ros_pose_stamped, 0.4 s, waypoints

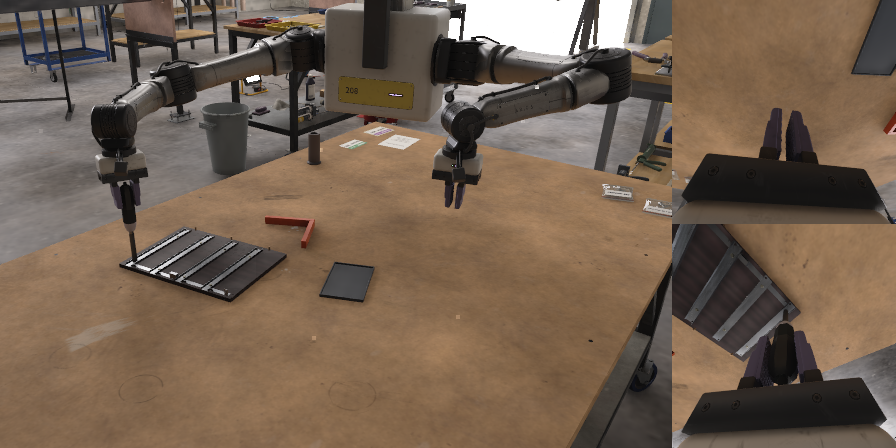R 660 -382 166, 7 9 -99, 77 -64 0, 27. L 432 290 190, 0 0 -100, 0 -100 0, 10. Base. Camera 1660 472 705, -85 -31 -43, -35 94 2
right_pose: {position: {x: 0.6601, y: -0.3821, z: 0.1663}, orientation: {x: -0.904, y: -0.425, z: -0.051, w: 0.024}}
right_gripper: {position: 0.0270}
left_pose: {position: {x: 0.4322, y: 0.2899, z: 0.1897}, orientation: {x: -1.000, y: 0.001, z: -0.001, w: 0.000}}
left_gripper: {position: 0.0097}
base: {forward: 0.0000, left: 0.0000, turn_left: 0.000}

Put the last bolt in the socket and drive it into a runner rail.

right_pose: {position: {x: 0.6583, y: -0.3837, z: 0.1630}, orientation: {x: -0.904, y: -0.424, z: -0.052, w: 0.019}}
right_gripper: {position: 0.0000}
left_pose: {position: {x: 0.4311, y: 0.2898, z: 0.1893}, orientation: {x: -1.000, y: 0.001, z: 0.000, w: 0.000}}
left_gripper: {position: 0.0098}
base: {forward: -0.0001, left: -0.0002, turn_left: 0.000}
